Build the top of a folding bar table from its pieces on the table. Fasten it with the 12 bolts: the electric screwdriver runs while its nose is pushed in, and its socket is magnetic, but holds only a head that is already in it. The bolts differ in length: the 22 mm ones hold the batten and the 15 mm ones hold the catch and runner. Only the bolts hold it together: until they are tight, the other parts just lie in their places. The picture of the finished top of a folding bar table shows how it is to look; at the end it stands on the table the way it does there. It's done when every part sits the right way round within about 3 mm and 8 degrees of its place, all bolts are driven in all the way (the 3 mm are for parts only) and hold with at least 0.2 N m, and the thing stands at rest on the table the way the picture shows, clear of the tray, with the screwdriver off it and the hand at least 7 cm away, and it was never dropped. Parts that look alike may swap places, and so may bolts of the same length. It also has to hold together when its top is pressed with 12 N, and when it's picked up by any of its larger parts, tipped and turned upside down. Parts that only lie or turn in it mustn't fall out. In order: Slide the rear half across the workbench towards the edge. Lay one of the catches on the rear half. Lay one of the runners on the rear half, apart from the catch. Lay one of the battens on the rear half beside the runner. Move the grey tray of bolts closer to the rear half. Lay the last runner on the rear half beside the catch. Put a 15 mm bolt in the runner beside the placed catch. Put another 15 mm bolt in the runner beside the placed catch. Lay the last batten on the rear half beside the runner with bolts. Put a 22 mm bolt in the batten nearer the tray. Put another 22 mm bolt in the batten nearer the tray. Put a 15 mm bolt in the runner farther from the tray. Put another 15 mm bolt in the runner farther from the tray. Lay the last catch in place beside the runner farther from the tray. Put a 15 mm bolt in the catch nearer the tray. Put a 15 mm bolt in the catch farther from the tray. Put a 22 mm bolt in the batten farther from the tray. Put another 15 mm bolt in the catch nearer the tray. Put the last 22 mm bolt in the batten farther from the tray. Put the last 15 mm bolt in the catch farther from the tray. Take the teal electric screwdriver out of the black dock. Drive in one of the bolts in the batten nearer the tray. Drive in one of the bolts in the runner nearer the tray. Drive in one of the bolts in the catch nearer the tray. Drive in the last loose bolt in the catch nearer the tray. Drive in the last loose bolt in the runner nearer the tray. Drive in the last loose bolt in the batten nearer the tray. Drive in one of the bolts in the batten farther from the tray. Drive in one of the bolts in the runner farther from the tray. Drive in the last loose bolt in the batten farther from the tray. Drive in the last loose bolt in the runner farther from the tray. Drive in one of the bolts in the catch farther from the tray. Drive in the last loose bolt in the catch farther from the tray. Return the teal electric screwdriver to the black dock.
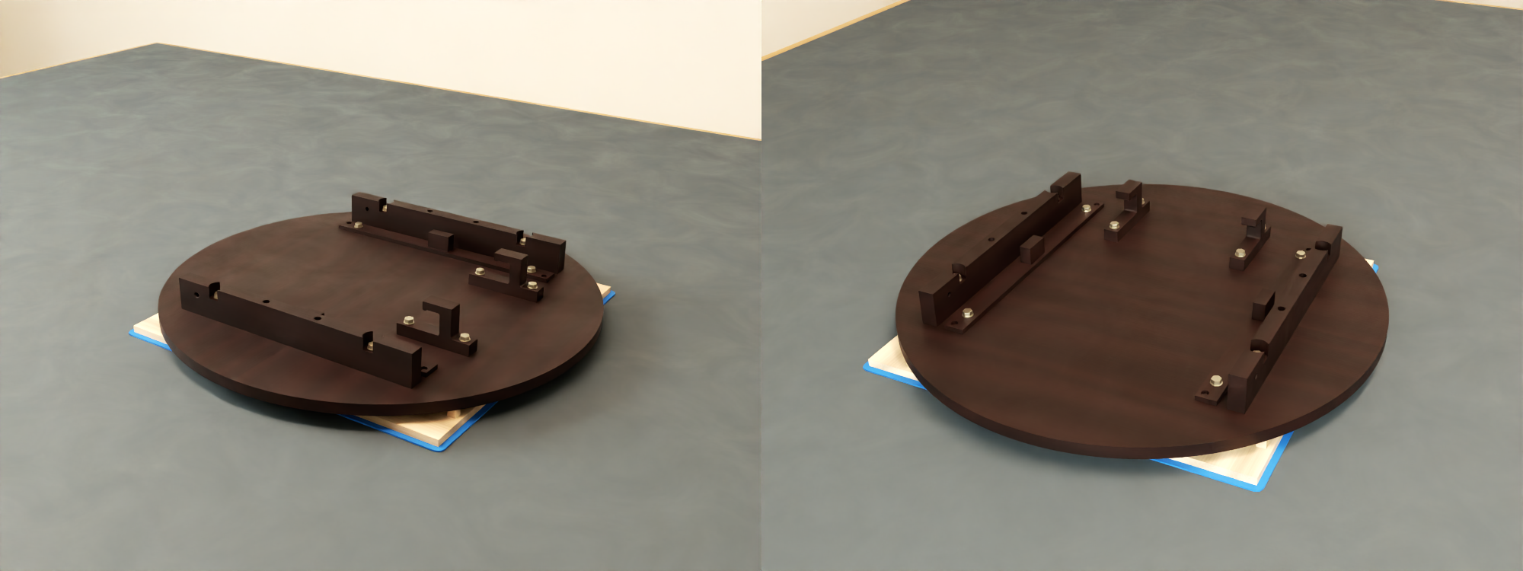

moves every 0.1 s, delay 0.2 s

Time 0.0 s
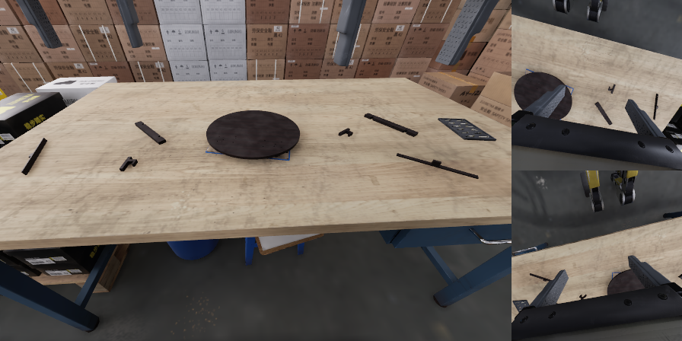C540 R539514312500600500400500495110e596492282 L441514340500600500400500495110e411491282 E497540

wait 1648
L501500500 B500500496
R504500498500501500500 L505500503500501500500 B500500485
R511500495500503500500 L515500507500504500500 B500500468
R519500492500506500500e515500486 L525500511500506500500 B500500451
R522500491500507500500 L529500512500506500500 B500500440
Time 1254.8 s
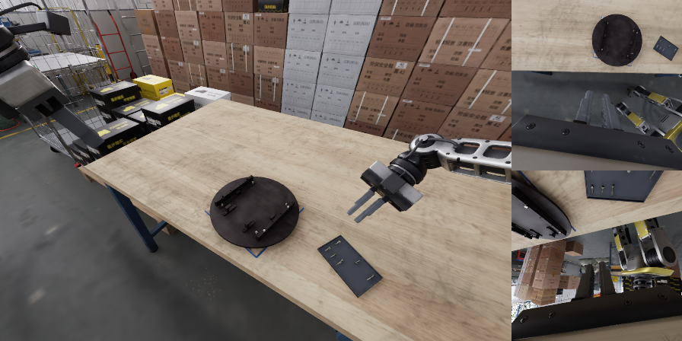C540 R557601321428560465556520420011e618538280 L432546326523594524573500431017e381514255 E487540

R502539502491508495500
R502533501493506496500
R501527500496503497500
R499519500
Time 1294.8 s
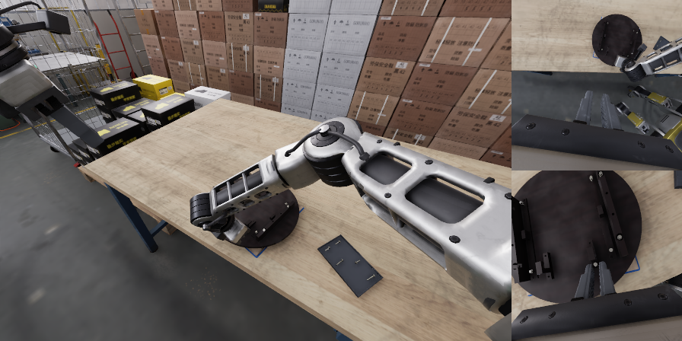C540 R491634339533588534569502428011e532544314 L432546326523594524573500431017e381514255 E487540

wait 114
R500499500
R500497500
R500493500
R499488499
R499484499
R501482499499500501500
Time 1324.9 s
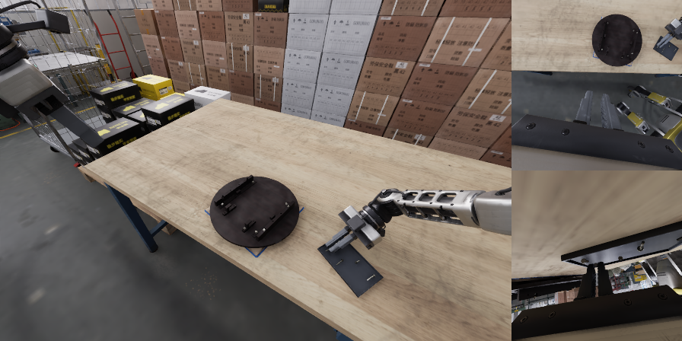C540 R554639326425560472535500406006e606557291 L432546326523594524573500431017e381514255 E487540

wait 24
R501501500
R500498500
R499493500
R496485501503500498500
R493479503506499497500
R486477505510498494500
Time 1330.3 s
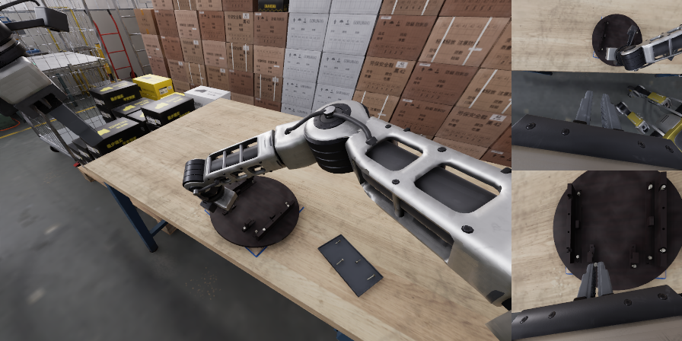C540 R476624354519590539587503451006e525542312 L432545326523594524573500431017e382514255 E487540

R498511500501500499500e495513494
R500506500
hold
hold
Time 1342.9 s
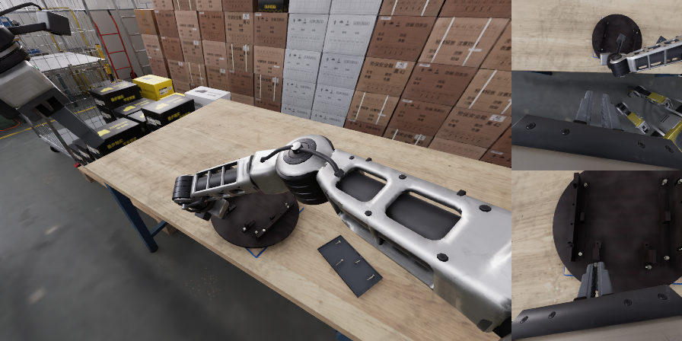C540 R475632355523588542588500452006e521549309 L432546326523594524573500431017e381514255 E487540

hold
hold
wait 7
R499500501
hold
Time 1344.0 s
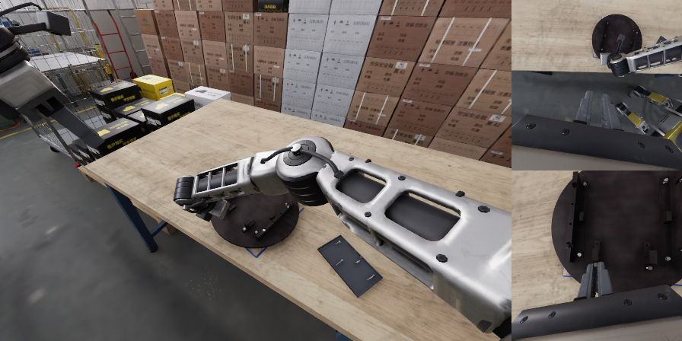C540 R475632355523588542588500452006e521549309 L432546326523594524573500431017e381514255 E487540

R499501500
R500502499
R500503499
R500504500
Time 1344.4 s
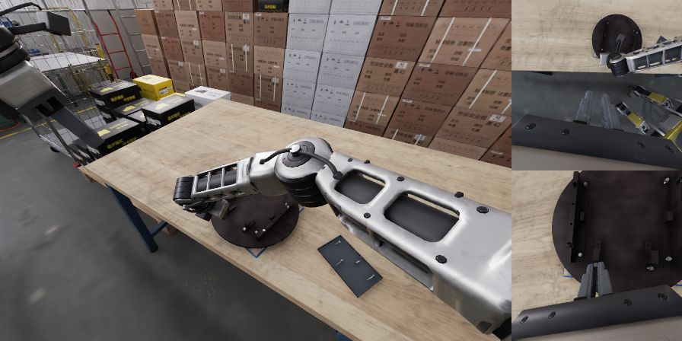C540 R475633356523588542588500452006e521550308 L432546326523594524573500431017e381514255 E487540

hold
hold
hold
hold
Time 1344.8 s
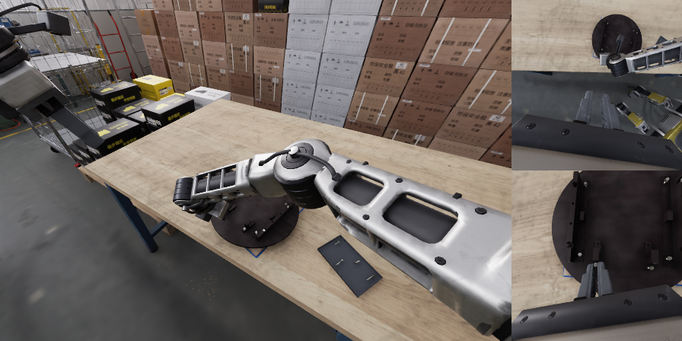C540 R474633356523588542588500452006e520550308 L432546326523594524573500431017e381515255 E487540

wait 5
R501503500
R500501500
R500499500
hold
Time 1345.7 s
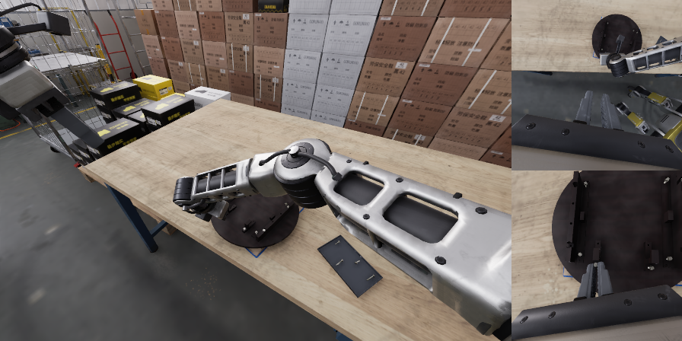C540 R474633356523588542588500452006e520550308 L432546326523594524573500431017e381514255 E487540

hold
R499501500
hold
R500502500
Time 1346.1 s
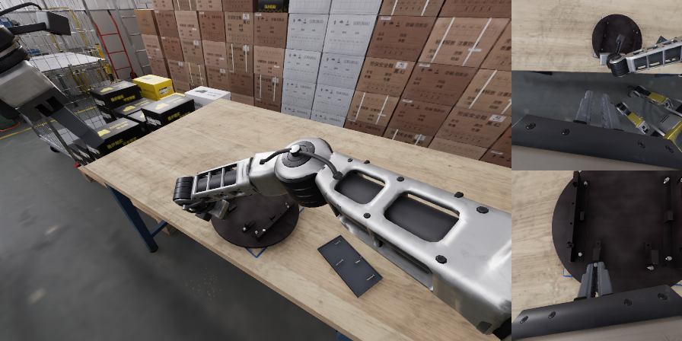C540 R474633356523588542588500452006e520550308 L432546326523594524573500431017e381514255 E487540

R500503500
hold
R500501500
hold
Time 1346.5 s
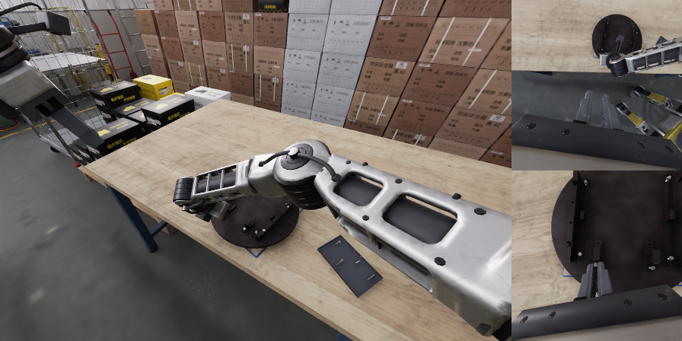C540 R474633356523588542588500452006e520550308 L432546326523594524573500431017e381514255 E487540

hold
hold
hold
hold
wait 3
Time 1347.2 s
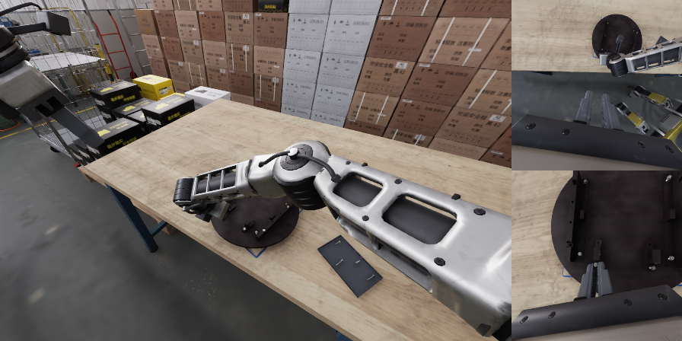C540 R474634356523588542588500452006e520550308 L432546326523594524573500431017e381514255 E487540

hold
hold
R500501500
hold
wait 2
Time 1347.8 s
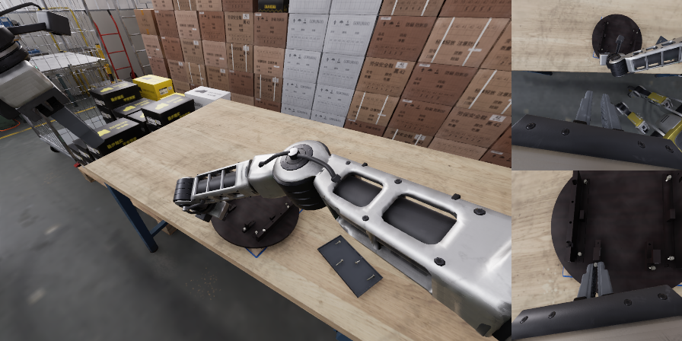C540 R474634356523588542588500452006e520551308 L432546326523594524573500431017e381514255 E487540

hold
hold
hold
hold
hold
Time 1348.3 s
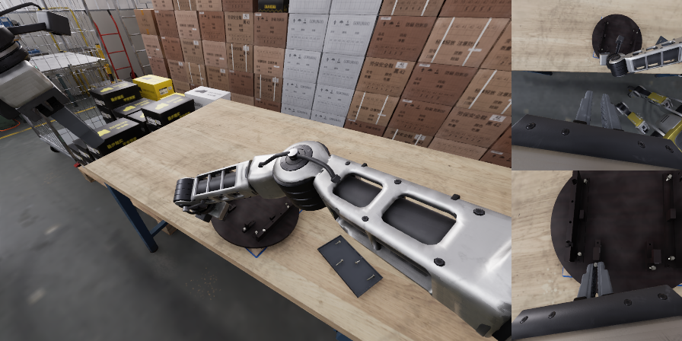C540 R474634356523588542588500452006e520551308 L432546326523594524573500431017e381514255 E487540

hold
R500500500500500500514
R500500500500500500505
hold
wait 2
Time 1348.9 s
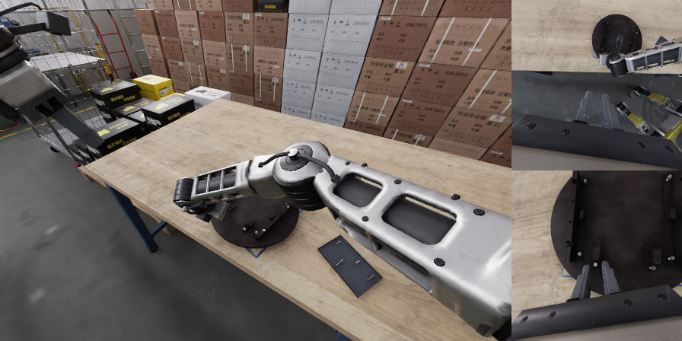C540 R474634356523588542588500452011e520551308 L432546326523594524573500431017e381514255 E487540

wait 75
R500499500
R500497500
R500493499
R500488498
R500484498
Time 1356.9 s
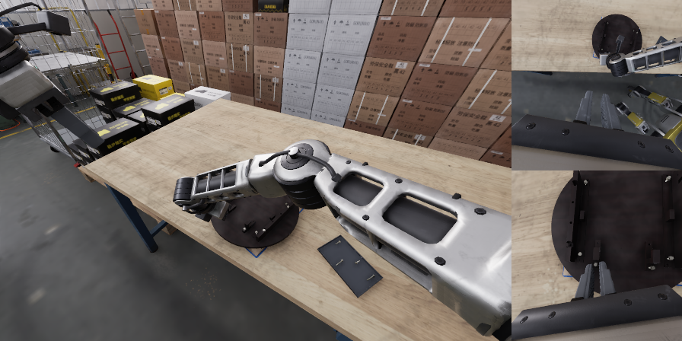C540 R474632355523588542588500452011e521549308 L432546326523594524573500431017e381514255 E487540

R502482497499500501500
R508482496497501503500
R516482494495502507500
R523484492493503510500
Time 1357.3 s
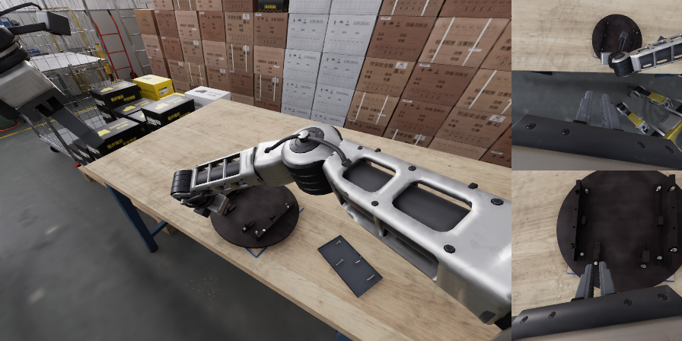C540 R476625354521589540588501452011e525543312 L432546326523594524573500431017e381515255 E487540

R530488488491503513500
R534492485489504514500
R535495484489504514500
R536499484489504513500
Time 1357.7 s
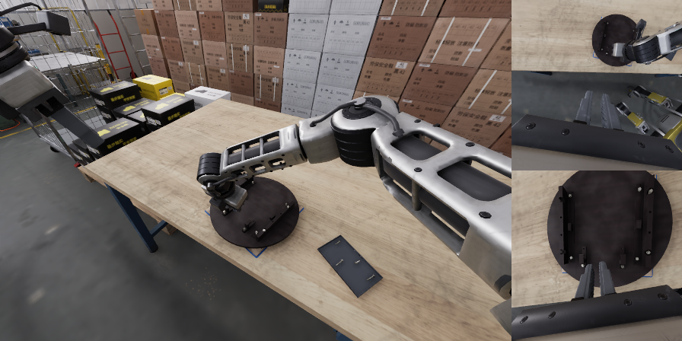C540 R488619349506596528584511447011e548536318 L432546326523594524573500431017e381515255 E487540

R536501485488504513500
R536503486487504513500
R536503486487504513500
R535502485488504512500
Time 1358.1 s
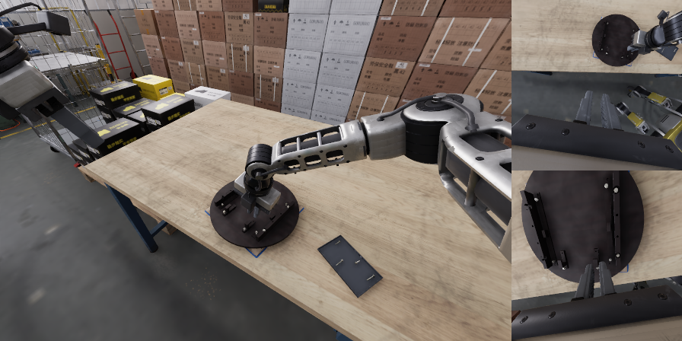C540 R503619342487598512578518440011e573537315 L432546326523594524573500431017e381515255 E487540

R534500485488504511500
R534499484487504511500
R535500484486504512500
R537501483486504511500
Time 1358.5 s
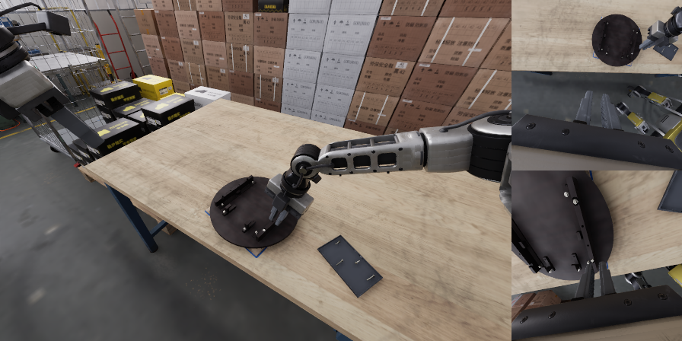C540 R518619336470595496571519432011e594539306 L432546326523594524573500431017e381515255 E487540

R538501483486504510500
R537502483485503510500
R537503484485503511500
R537504484486503510500
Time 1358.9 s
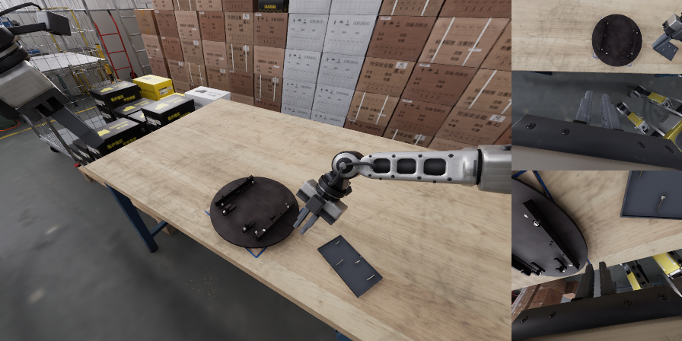C540 R534620328454586479563515424011e607542295 L432546326523594524573500431017e381515255 E487540

R537504483486503509500
R536503484485502509500
R534505487485502509500
R529509489487501507500
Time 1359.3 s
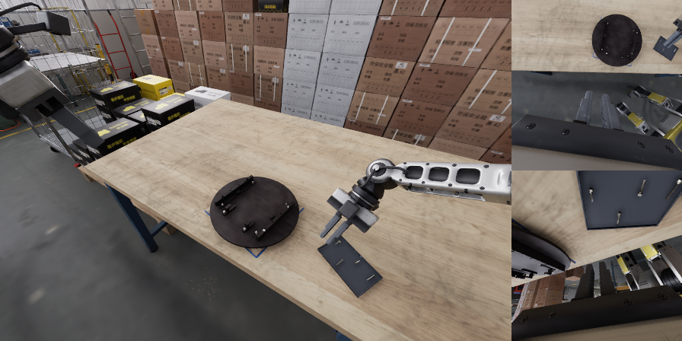C540 R550621321441572464558507419011e613544287 L432546326523594524573500431017e381515255 E487540

R521512491491501505500
R513512494494500503500
R507510497
R503507499499500500500
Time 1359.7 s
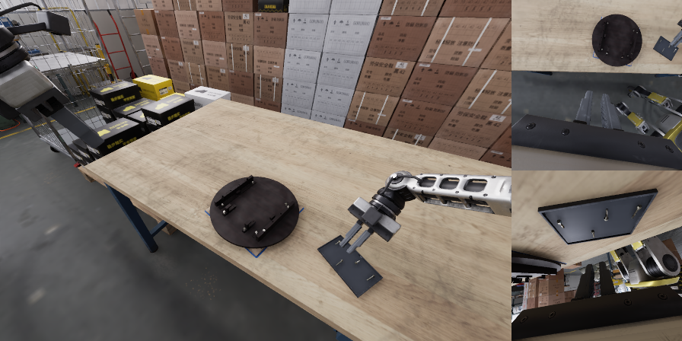C540 R560625317434561456556501417011e612548286 L432546326523594524573500431017e381515255 E487540

hold
R500501500
hold
hold
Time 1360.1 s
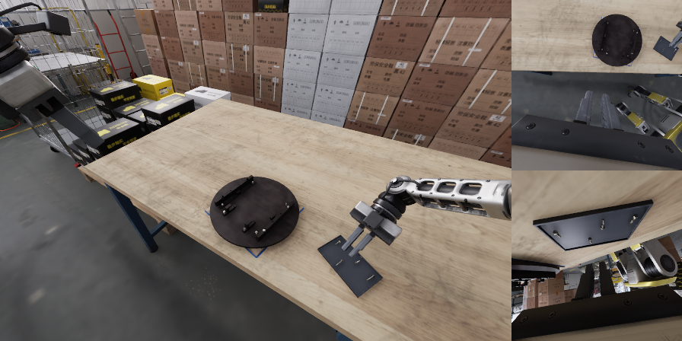C540 R561627317434560455556500417011e612549287 L432546326523594524573500431017e381514255 E487540

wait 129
R500501500
R500505500
R500510500
R500515500500501500500
R500518501
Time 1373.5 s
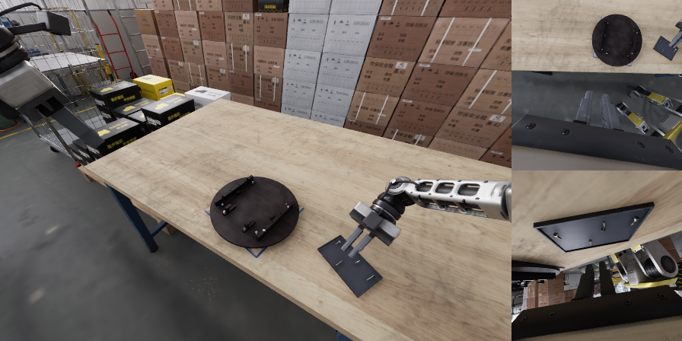C540 R561629317434560455556500417011e611551287 L432546326523594524573500431017e381514255 E487540

R499519501500501500500e492508507
R499516501500501500500
R499511501
R499508500
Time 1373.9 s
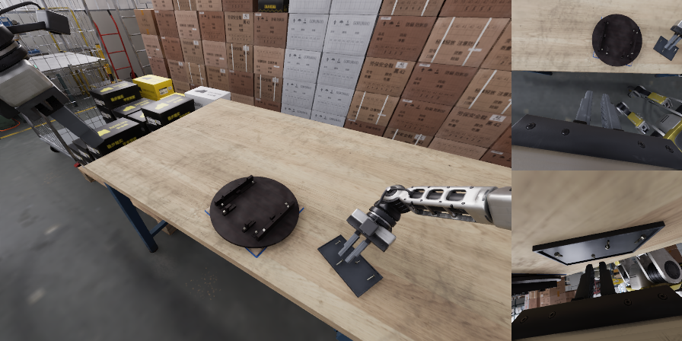C540 R560636317433560456555500417011e608554290 L432546326523594524573500431017e381514255 E487540

R499506501
R501504501
R501502500
hold
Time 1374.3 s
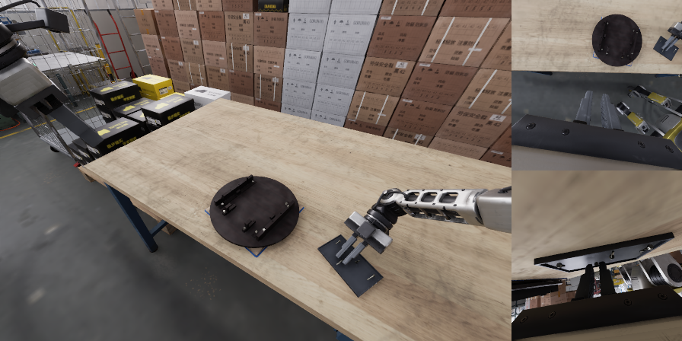C540 R560639317433560456555500416011e606555291 L432546326523594524573500431017e381514255 E487540

R500501500500500500489
hold
hold
hold
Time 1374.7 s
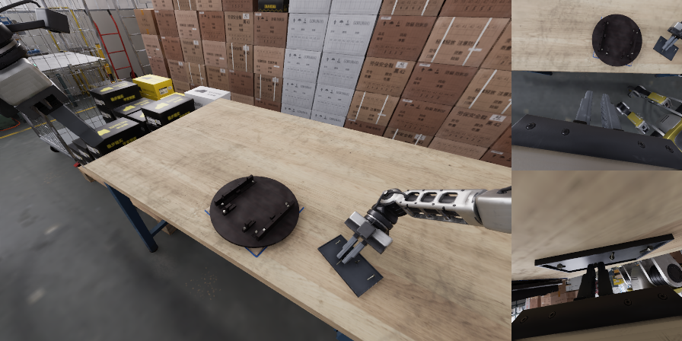C540 R560639318433560456555500416006e606556291 L432546326523594524573500431017e381514255 E487540

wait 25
R500498500
R500494500501500500500
R497485501503499500500
R494478503506498501500
R490477506511496503500
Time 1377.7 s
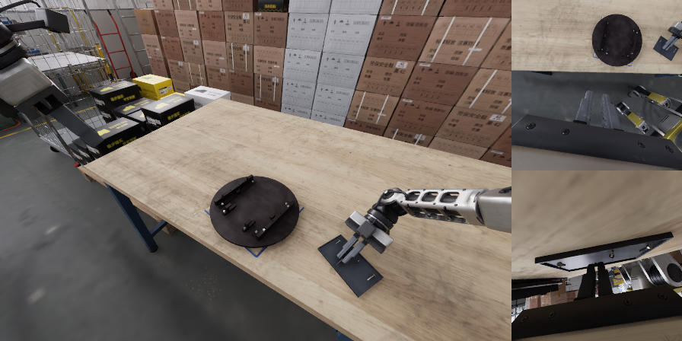C540 R560637317433560457555501417006e608553290 L432546326523594524573500431017e381514255 E487540

R487479508514494504500
R483481510516493503500
R479483512516493503500
R476486515516493503500
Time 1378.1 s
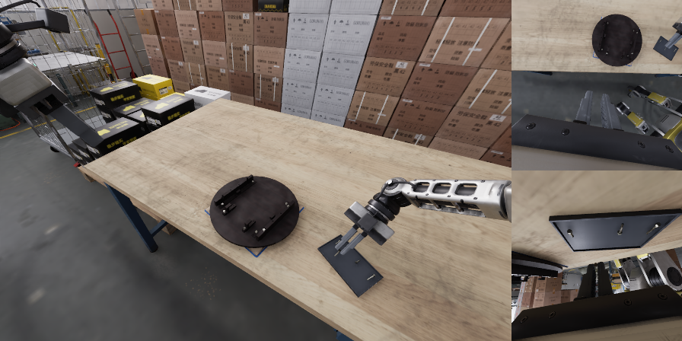C540 R555628320434565463560517422006e612547287 L432546326523594524573500431017e381514255 E487540

R474489516516493502500
R473491517517492501500
R473494515517492501500
R472495515516492501500
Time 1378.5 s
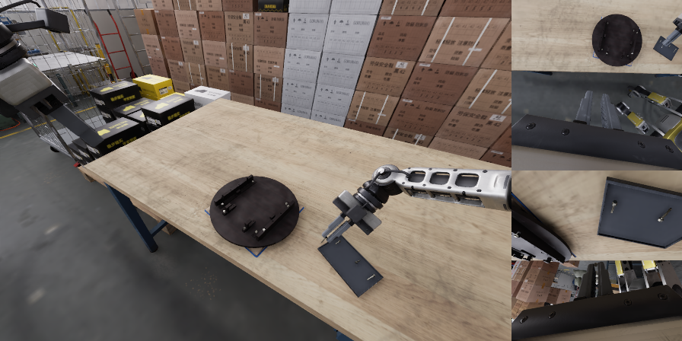C540 R545622327435571472568536436006e611546289 L432546326523594524573500431017e381514255 E487540

R472495516516492501500
R472495516516491500500
R473496516516491499500
R474497515516491499500
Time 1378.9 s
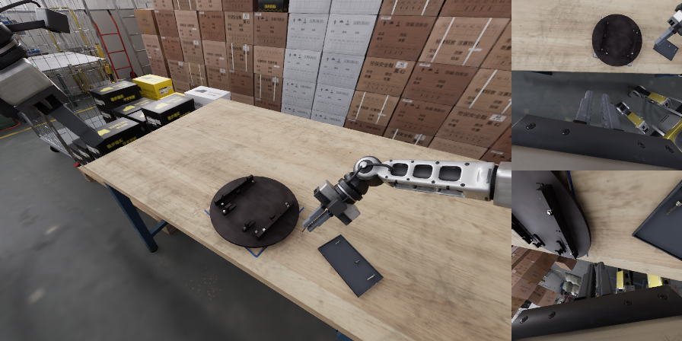C540 R533620334438576483574551456006e607546293 L432546326523594524573500431017e381514255 E487540

R474497514516491499500e487496513
R474496514516491498500
R474496515515491498500
R474497515515491498500
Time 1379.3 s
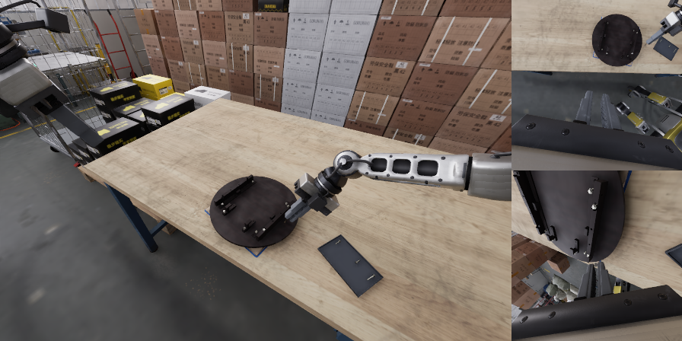C540 R521618340441581493580557480006e601545299 L432546326523594524573500431017e381514255 E487540

R474498515515491497500
R473498516515491496500
R474497518515490496500
R474498518515490496500
